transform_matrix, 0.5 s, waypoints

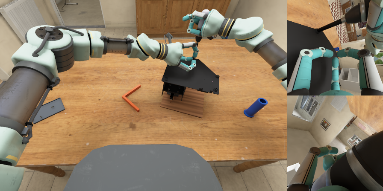R 696 -173 369, 57 82 -3, -81 56 -16, 2, tips 0 0 136, -5 -3 83, 14 -16 80. L 588 -225 248, 16 -93 -34, 20 -30 93, 13, tips 0 14 133, 12 -7 133, -13 -7 133. Base. Camera 102 -3 596, 63 -1 -77, -1 -100 0
right matrix: 0.115 -0.811 0.573 0.696 -0.117 0.562 0.819 -0.173 -0.986 -0.162 -0.030 0.369; gripper: 0.002; thumb: 0.000 0.000 0.136; index: -0.005 -0.003 0.083; middle: 0.014 -0.016 0.080
left matrix: 0.966 0.201 0.165 0.588 0.221 -0.305 -0.926 -0.225 -0.136 0.931 -0.339 0.248; gripper: 0.013; thumb: 0.000 0.014 0.133; index: 0.012 -0.007 0.133; middle: -0.013 -0.007 0.133
base: 0.000 0.000 0.000

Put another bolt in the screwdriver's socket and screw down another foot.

right matrix: 0.129 -0.856 0.501 0.648 -0.087 0.493 0.866 -0.129 -0.988 -0.156 -0.011 0.414; gripper: 0.004; index: 0.009 0.018 0.023; middle: -0.020 0.002 0.021
left matrix: 0.977 0.154 0.148 0.566 0.205 -0.477 -0.854 -0.077 -0.061 0.865 -0.498 0.224; middle: -0.013 -0.007 0.132
